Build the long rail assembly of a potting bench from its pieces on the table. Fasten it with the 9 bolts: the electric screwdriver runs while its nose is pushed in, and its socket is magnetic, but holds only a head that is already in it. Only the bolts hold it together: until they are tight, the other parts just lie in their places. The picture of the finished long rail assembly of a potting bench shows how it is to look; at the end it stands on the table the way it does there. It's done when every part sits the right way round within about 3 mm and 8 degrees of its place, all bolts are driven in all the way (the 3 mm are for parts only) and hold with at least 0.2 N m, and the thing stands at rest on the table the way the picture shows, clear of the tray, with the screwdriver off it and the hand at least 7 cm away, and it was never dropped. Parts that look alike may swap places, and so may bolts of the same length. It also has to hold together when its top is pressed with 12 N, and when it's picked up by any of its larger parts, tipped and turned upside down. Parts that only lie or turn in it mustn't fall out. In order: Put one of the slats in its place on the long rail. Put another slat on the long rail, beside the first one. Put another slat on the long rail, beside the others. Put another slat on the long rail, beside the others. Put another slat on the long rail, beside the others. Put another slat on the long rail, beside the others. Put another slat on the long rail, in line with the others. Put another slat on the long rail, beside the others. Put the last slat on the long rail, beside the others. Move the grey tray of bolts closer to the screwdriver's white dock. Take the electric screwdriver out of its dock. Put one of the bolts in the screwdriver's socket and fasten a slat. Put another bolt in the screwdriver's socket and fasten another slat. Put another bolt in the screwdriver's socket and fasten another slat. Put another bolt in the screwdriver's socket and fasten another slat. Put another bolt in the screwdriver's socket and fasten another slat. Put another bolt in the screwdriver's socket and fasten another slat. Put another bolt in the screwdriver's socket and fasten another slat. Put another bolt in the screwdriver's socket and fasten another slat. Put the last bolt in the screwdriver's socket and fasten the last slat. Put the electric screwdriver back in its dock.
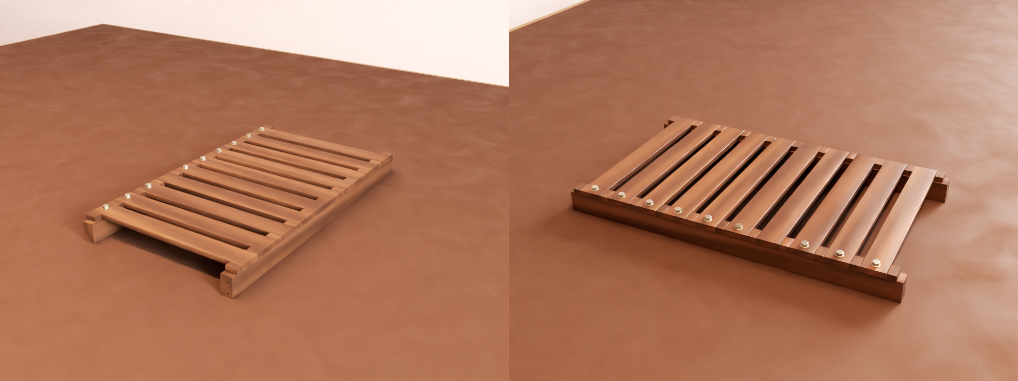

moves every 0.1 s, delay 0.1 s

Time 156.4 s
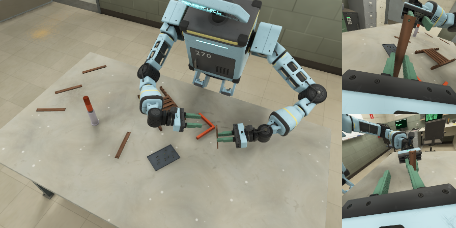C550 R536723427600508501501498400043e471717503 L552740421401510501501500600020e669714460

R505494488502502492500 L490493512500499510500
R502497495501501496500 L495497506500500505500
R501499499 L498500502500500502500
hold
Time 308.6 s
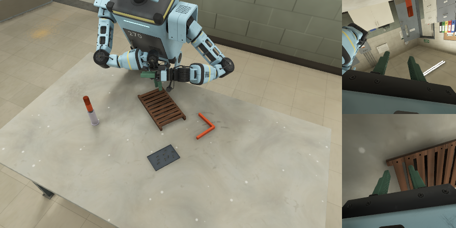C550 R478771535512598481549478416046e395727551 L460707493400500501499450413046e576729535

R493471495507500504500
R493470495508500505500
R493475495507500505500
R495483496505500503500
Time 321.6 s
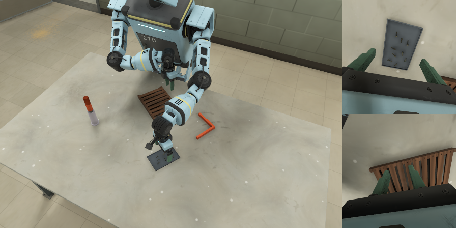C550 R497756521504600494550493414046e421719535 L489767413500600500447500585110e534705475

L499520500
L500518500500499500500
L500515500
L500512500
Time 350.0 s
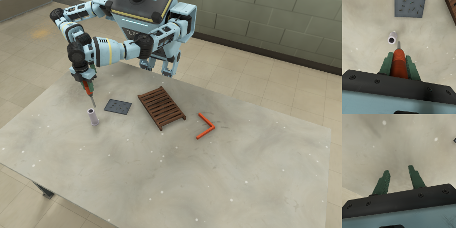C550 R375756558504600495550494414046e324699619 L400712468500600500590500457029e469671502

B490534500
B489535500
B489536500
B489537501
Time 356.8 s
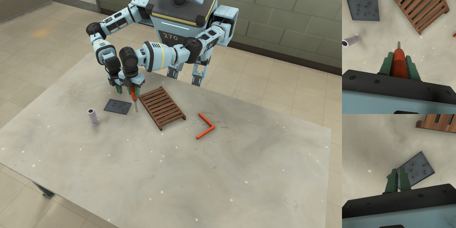C550 R419765512502600499580498440007e386705581 L454712460500600500590500457029e522671495

R490507462500489501500
R491506469500491501500e514497475
R493505479500493501500
R496504487500496501500
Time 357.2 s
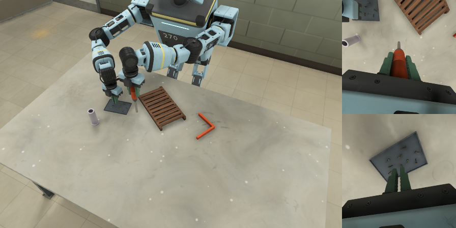C550 R414768497500600501588500453007e392704570 L454712460499600500590500457029e522671495

hold
hold
hold
R500500500
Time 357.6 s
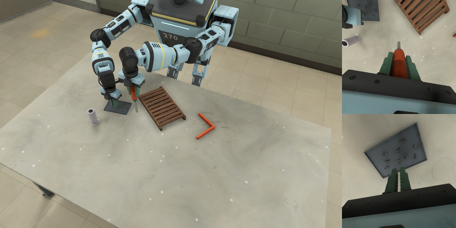C550 R414769495500600501589501455007e393705569 L454712460499600500590500457029e522671495

hold
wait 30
R500502500
R501505500
R502510500
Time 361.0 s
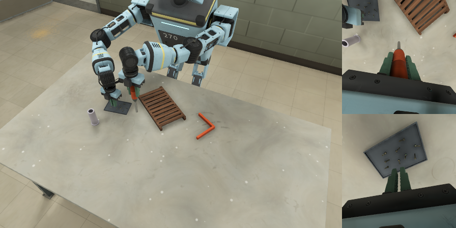C550 R414770495500600500589500455007e393705568 L454712460499600500590500457029e522671495

R502513499
R502515499
R501515500500501500500
R501513501
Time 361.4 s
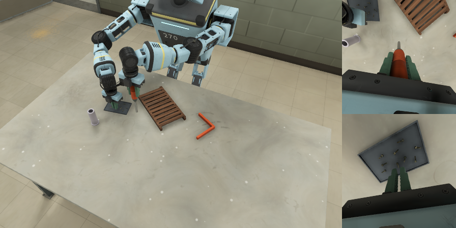C550 R415776495500600501589501454007e395708568 L454712460499600500590500457029e522671495

R500509500
R500506500
R500504500
hold
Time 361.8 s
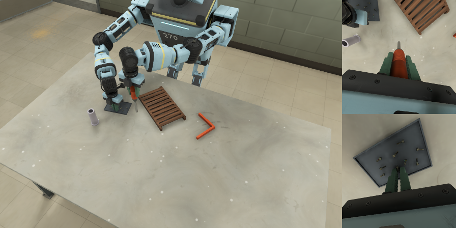C550 R415779495500600501589501454007e396709568 L454712460499600500590500457029e522671495

hold
R500501500500500500492
hold
hold
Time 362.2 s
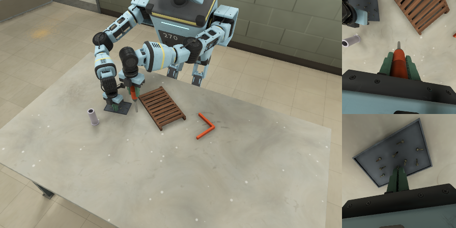C550 R415779495500600500589500454001e396710568 L454712460499600500590500457029e522671495

hold
hold
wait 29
R500498500 L503500500500499501500
R500495500 L509500500500498503500
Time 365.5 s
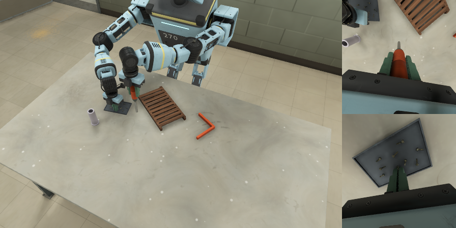C550 R415779495500600501589500454002e396709568 L454712461499600499591501458029e523672494

R500490500500501500500 L517500499501497506500
R502486501500502499500 L525500500501495509500
R505483502500504497500 L532501501502494512500
R508480502501508495500 L538501501502493513500
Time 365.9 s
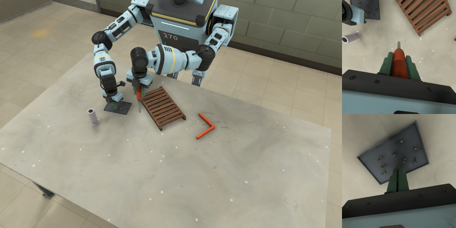C550 R416774495502600500587499451002e394708569 L464712460486599499592513464029e543678483

R512479502502513493500 L541502503503492514500
R519480502502518490500e497495501 L539502507503492516500
R524482502503522488500 L534502513504492517500
R526481502504524486500 L523501524505492516500
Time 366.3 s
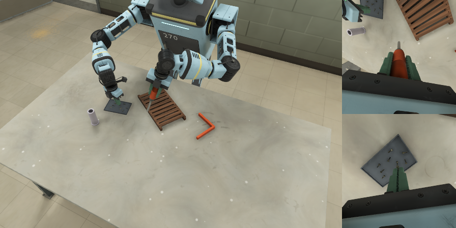C550 R422766496513599501574491434002e393706569 L479713462466594500591532474029e565685478

R527482503506525485500 L511500534505492516500
R526482503507525486500 L500499543505492517500
R526482502508524486500 L494500548506492516500
R526480502509524486500 L491503546506493515500
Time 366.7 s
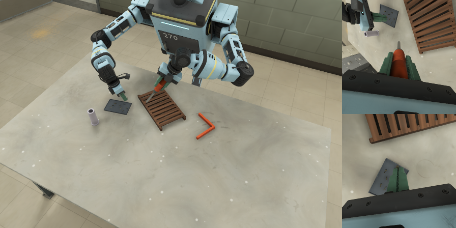C550 R435757497536593501537486408002e393708570 L482714481442581500581558490029e586697481

R525480502510523486500 L490504540505495513500
R522482502510520487500e499501502 L490505530504497510500
R518486502509516489500 L491505520503498507500
R513490500507512492500 L492505511
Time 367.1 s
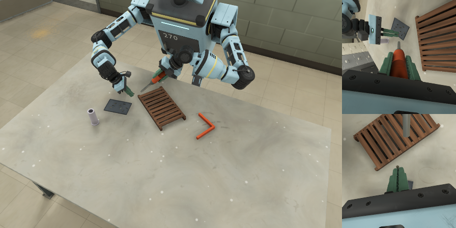C550 R444749498553585500506496400002e393709571 L478716495430571501571570499029e588704483

R508494500504507495500 L494504504500500501500
R504497500502503498500
R501500500500501499500 L500501500
R500500500
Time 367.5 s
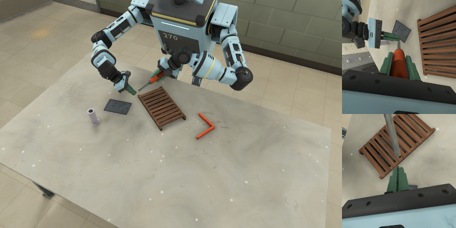C550 R447747498557582500499500400002e393710571 L476717496429571501571571499029e586705483

hold
hold
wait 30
L499500501
L497502502
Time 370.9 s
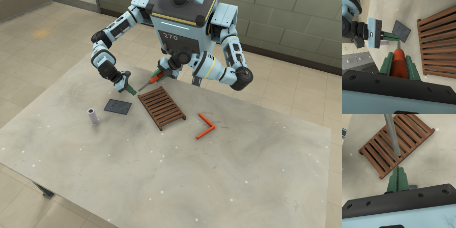C550 R447747498557582499499500400002e393710572 L476717496429571501571571499029e586705483

L495505503
L494507505
L494508505
L495506502
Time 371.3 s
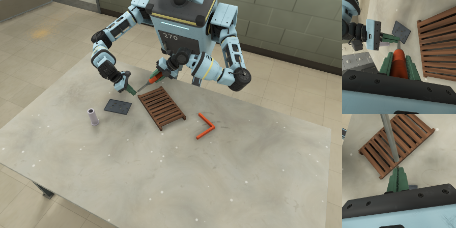C550 R447747498557582499499500400002e393710572 L474720497429571501571571499029e584707483

L496504500
L497502501
hold
L499500502
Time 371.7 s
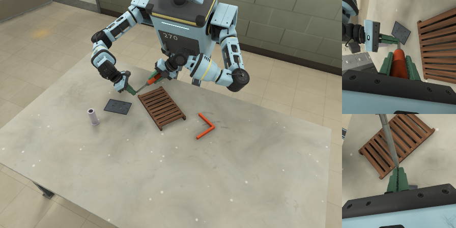C550 R447747498557582499499500400002e393710572 L472722498429571501571571499029e583708484

L500500502
L501501501
L502501499
L501500497
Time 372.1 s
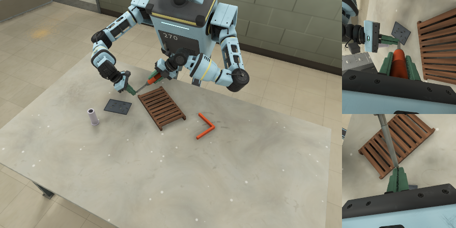C550 R447748498557582499499500400002e393710572 L473722498429571501571571499029e583709484

L500499497
L499498497
L498497499
L497497501
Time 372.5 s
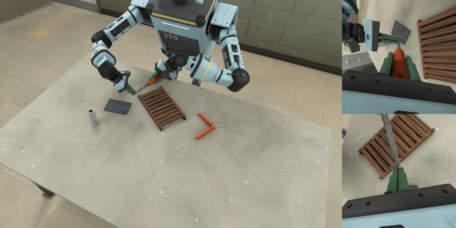C550 R447747498557582499499500400002e393710572 L472722497429571501571571499029e583708483

L498498502
L500499502
L501500502
L501501502
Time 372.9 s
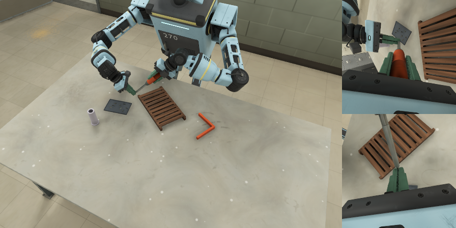C550 R447747498557582499499500400002e393710572 L472721498429571501571571499029e582708483

L501502501
L500502499
L498503499
L496503499
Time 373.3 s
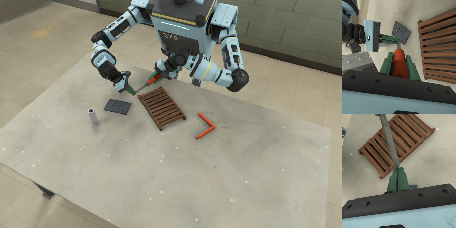C550 R446748498557582499499500400002e393710572 L472722498429570501570571499029e582709484

L495503500
hold
L499501500
R503497500 L501499500
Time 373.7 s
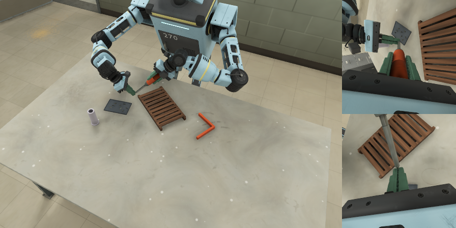C550 R446748498557583499499500400001e393710572 L471723497429571501571571499029e582709484

L501498500
hold
hold
hold
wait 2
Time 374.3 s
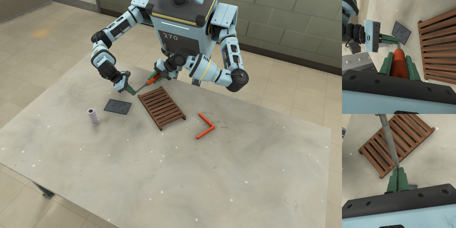C550 R446748498557582499499500400002e393710572 L472722497429571501571571499029e582708483

L500499500
L501499500
L501498500
L501499500
hold
hold
hold
hold
L500499500
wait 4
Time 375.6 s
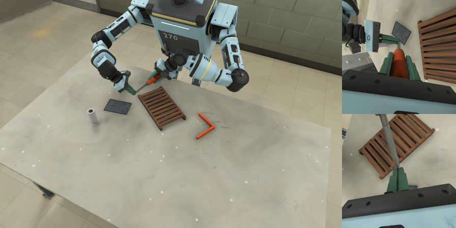C550 R447747498557582499499500400002e393710572 L472722497429571501571571499029e582708483

hold
hold
L501498500
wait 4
L500500500
L499500501
L499500502
L500501502
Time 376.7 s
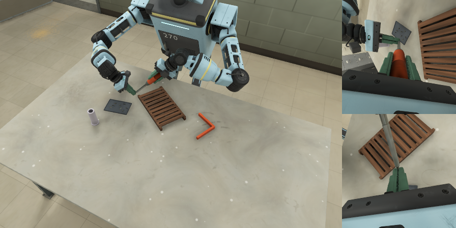C550 R447747498557582499499500400002e393710572 L472721498429571501571571499029e582708483

L502501501
L502501499
L501500498
L500499497
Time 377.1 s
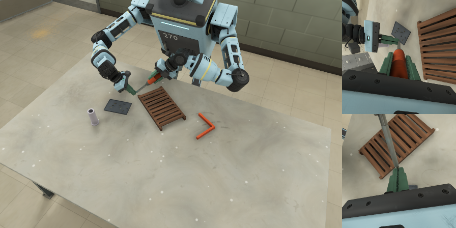C550 R447747498557582499499500400002e393710572 L473722498429571501571571499029e583708484

L499498498
L498497499
L498497500
L499498501
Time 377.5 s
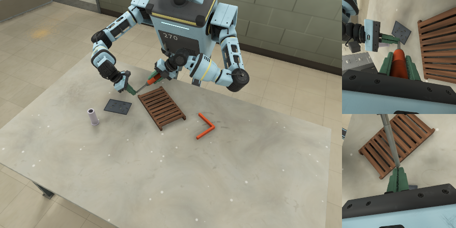C550 R447747498557582499499500400002e393710572 L472722497429571501571571499029e582708483

L500499502
L501500503
L501501503
L501501501
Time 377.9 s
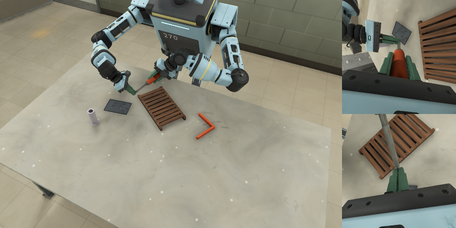C550 R447747498557582499499500400002e393710572 L472721498429571501571571499029e582708483

L500501499
L498502498
L496503498
L496503499
